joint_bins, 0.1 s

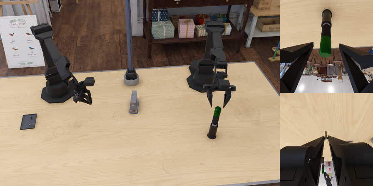R joints 29 -13 135 36 44 -71, 293 -248 104, 9 51 -86, -98 21 3, 8. L joints 10 -2 102 -1 51 1, 496 394 200, 48 -8 -87, 16 99 0, 56. Camera 1480 -94 1152, -76 8 -64, 10 99 0

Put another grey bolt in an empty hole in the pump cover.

137 135 122 139 124 120 13 128 128 128 128 128 128 216
